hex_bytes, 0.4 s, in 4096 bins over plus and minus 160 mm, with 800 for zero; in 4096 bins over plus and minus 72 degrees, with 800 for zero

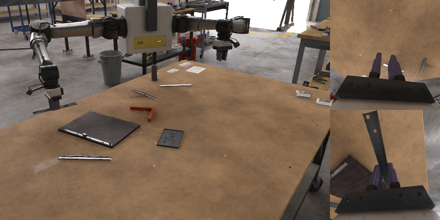R -528 630 1342, 0 100 0, -59 0 81, 17. L 324 457 1648, 1 100 0, -91 0 -41, 20. Base. Camera 705, 1 43 90, 100 -2 0

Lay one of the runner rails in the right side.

5E853488F7FC800638E55800800800800800800C9E800800800
